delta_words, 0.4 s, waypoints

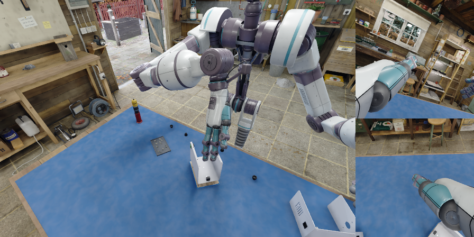R 178 419 409, 61 79 -9, -68 46 -57, 33, tips 72 128 92, 37 174 124, 7 189 126. L 446 464 298, -84 46 28, 42 25 87, 34, tips 72 -128 92, 37 -174 124, 6 -190 126. Base. Camera 843, -3 64 77, 100 5 0

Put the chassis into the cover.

R right 121 down 77 near 37 cw 6 tipright 12 open 1t500500500i500503495m500500500 L right 75 down 84 away 8 tipaway 12 ccw 12 tipleft 11 close 1t500500500i500497495m500500501 B500500500
